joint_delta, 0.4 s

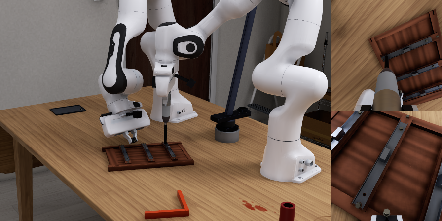R joints 20 19 12 147 97 31 22, 389 -101 43, -6 63 -77, 100 9 0, 2. L joints -18 -22 80 143 31 45 -6, 278 -38 205, -1 0 -100, 70 71 0, 32. Camera 1359 1529 774, -54 -78 -31, -83 56 2

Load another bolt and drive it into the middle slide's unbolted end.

R500500500500500500500498 L494502507501498500501468
